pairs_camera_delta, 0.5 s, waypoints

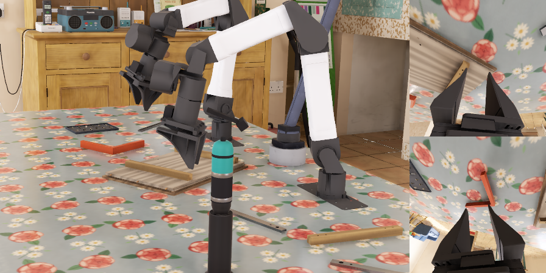R -178 -94 1939, -44 87 21, 63 47 -62, 40. L -25 59 1560, -22 94 27, -24 22 -95, 41. Camera 473, 2 -97 -22

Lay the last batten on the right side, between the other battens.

R: position x=+0 y=+0 z=+0 rotation rx=+0.0 ry=-0.1 rz=+0.1 | L: position x=+66 y=+36 z=-146 rotation rx=+1.4 ry=-14.8 rz=-3.0 grip=+6
